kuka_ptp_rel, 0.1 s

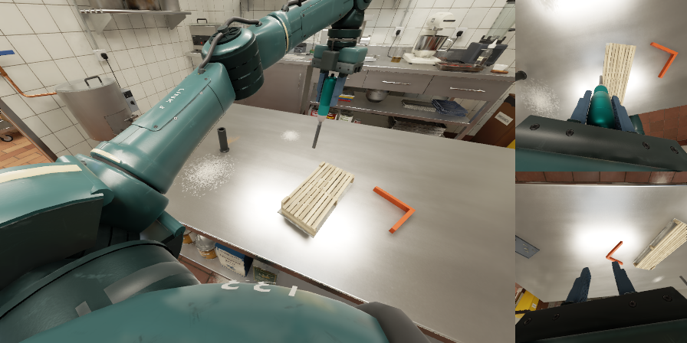R joints 111 73 -87 115 97 -84 19, 446 -296 281, 38 18 -91, -42 91 0, 40. L joints 109 10 -87 32 95 -109 8, 611 170 323, 0 0 -100, -26 -97 0, 35. Torso joints 319. Base. Head 35 42. Camera 98 48 494, 61 43 -67, 57 -82 0

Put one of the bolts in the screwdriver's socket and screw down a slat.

L: PTP_REL {A1 0.00, A2 0.07, A3 0.01, A4 0.11, A5 0.01, A6 0.00, A7 0.04}
L: GRIP(0.0)
SET_base({forward 0.6, left -1.1, turn_left 0.20})
